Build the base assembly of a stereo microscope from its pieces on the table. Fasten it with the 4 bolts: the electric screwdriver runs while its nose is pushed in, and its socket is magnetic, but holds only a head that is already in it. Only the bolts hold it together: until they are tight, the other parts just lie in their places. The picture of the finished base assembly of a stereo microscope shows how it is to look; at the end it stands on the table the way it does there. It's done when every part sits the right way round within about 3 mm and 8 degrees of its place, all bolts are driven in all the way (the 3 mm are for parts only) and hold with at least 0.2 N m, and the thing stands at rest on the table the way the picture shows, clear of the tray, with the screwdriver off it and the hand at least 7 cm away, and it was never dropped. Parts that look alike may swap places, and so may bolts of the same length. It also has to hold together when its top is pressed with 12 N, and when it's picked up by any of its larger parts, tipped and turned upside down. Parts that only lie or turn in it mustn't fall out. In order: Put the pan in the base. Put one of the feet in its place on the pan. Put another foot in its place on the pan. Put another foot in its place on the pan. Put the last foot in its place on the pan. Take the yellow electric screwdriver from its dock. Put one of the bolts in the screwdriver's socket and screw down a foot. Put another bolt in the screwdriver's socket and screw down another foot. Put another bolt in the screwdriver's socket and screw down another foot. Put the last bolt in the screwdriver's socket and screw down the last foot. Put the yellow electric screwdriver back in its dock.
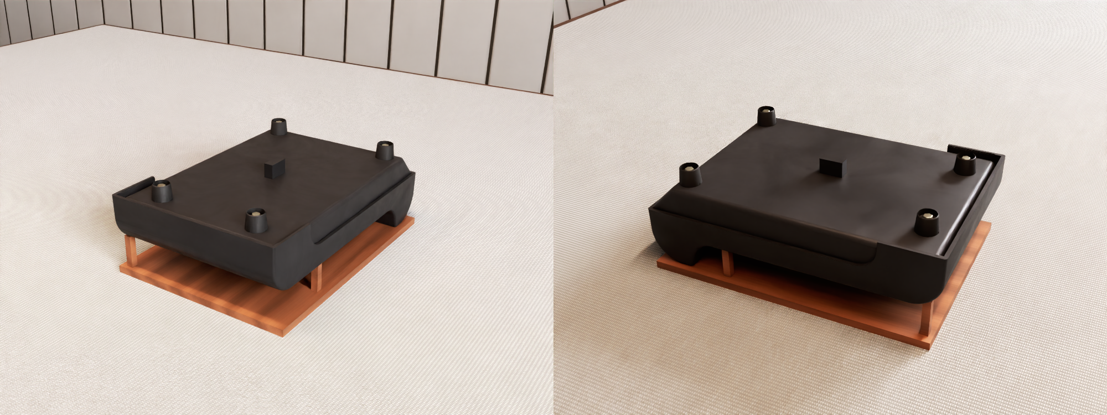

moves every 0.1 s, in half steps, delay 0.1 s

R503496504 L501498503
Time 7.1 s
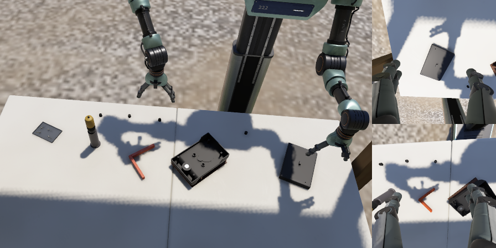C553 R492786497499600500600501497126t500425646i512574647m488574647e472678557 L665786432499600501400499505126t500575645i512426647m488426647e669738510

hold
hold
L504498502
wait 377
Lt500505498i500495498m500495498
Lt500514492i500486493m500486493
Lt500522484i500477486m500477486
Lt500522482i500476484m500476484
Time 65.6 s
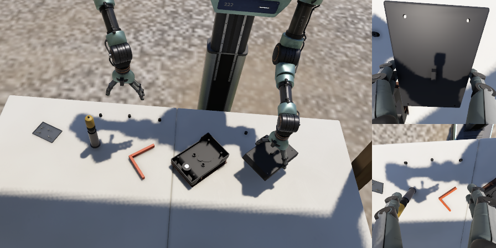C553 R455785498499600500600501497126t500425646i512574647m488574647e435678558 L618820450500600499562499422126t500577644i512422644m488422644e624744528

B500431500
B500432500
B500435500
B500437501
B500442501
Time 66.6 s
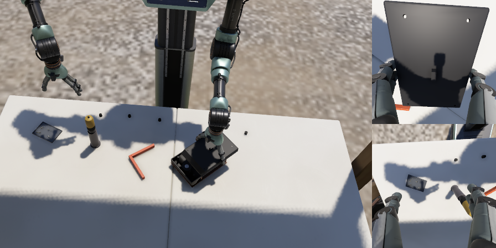C553 R389786500500600500600500497126t500425646i512574647m488574647e369678560 L552820452500600499562499422126t500577644i512422644m488422644e559745531

B500485500
hold
hold
hold
hold
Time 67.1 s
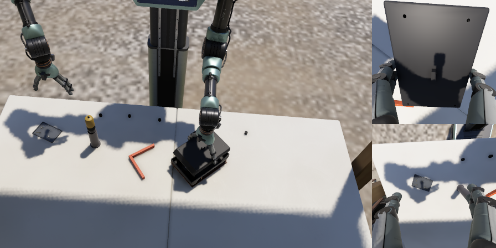C553 R383786501500600500600500497126t500425646i512574647m488574647e363678561 L545820453500600499562499422126t500577644i512422644m488422644e552745531

hold
hold
hold
hold
hold
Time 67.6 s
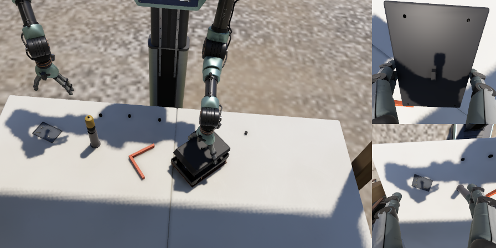C553 R382786501500600500600500497126t500425646i512574647m488574647e363678561 L545820453500600499562499422126t500577644i512422644m488422644e552744531

hold
hold
hold
L497500501
L496502503
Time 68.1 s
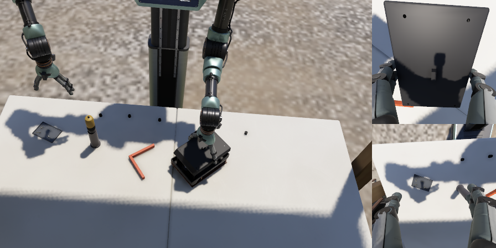C553 R383785501499600500600501497126t500425646i512574647m488574647e363678561 L545820453500600499562499422126t500577644i512422644m488422644e552745531

L496512503
L499522502
L503520499
L504514500
Lm500516505
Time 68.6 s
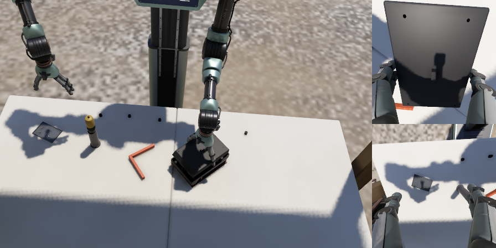C553 R383785501499600500600501497126t500425646i512574647m488574647e363678561 L545824453500600499562499422126t500577644i512422644m488422644e551744530

L501500503
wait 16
Lt500478506
hold
hold
Lt500479506
hold
hold
hold
hold
hold
hold
hold
hold
hold
hold
hold
hold
Lm500517506
hold
hold
hold
